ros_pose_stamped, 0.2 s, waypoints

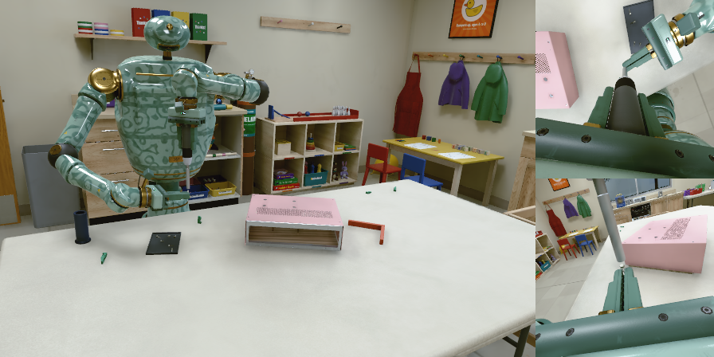R 445 -53 137, -4 99 -10, 100 4 1, 2. L 442 -41 307, 2 0 -100, -71 -71 -1, 33. Base. Camera 1681 -419 600, -84 46 -30, 47 88 4
right_pose: {position: {x: 0.4449, y: -0.0529, z: 0.1370}, orientation: {x: -0.513, y: -0.536, z: -0.467, w: 0.481}}
right_gripper: {position: 0.0020}
left_pose: {position: {x: 0.4418, y: -0.0414, z: 0.3073}, orientation: {x: -0.923, y: 0.384, z: -0.009, w: 0.002}}
left_gripper: {position: 0.0328}
base: {forward: 0.0000, left: 0.0000, turn_left: 0.000}

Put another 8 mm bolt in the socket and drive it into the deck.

right_pose: {position: {x: 0.4447, y: -0.0530, z: 0.1370}, orientation: {x: -0.513, y: -0.536, z: -0.467, w: 0.481}}
right_gripper: {position: 0.0037}
left_pose: {position: {x: 0.4411, y: -0.0388, z: 0.2988}, orientation: {x: -0.923, y: 0.384, z: -0.009, w: 0.002}}
left_gripper: {position: 0.0001}
base: {forward: 0.0000, left: 0.0001, turn_left: 0.000}
